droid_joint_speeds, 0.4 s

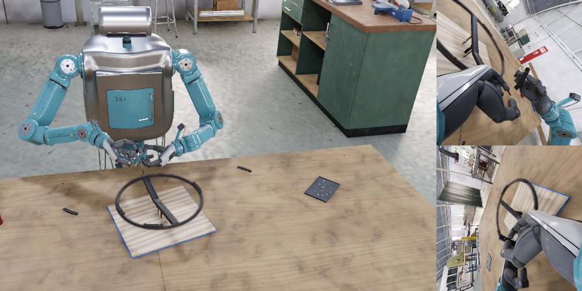R joints 36 36 -45 123 32 -36 141, 500 -1 191, 19 97 13, 77 -6 -64, 0, tips 18 36 106, 19 58 107, 7 45 63. L joints 19 26 -27 111 89 -36 49, 455 9 148, -18 -98 11, -93 20 30, 13, tips 17 -27 106, 17 -66 108, 7 -43 74. Torso joints 235. Base. Camera 1930 -95 1093, -82 23 -52, 24 97 5

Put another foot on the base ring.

[-0.01, -0.01, 0.00, 0.00, -0.01, 0.00, 0.00, 1.00, 0.000, 0.000, 0.000, 0.000, 0.000, 0.000, 0.000, 0.000, 0.000, -0.23, -0.14, 0.06, 0.17, -0.68, 0.26, 1.01, 0.87, 0.000, 0.000, 0.000, 0.000, 0.000, 0.000, 0.000, 0.000, 0.000, 0.000, 0.000, 0.000, 0.000]
